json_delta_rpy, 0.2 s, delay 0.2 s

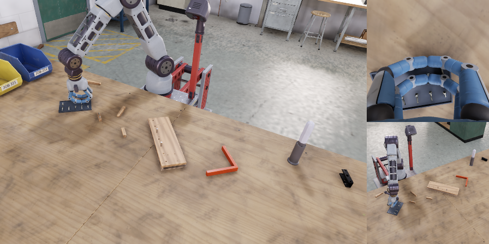R 712 -225 5, -20 -8 -98, -58 82 5, 0, tips 18 -6 130, 18 5 130, -18 7 130, -18 -7 130. Base. Camera 1561 660 764, -75 -29 -59, -42 90 9

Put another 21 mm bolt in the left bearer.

{"arm": {"position": {"x": 1.1, "y": 0.3, "z": 8.6}}}
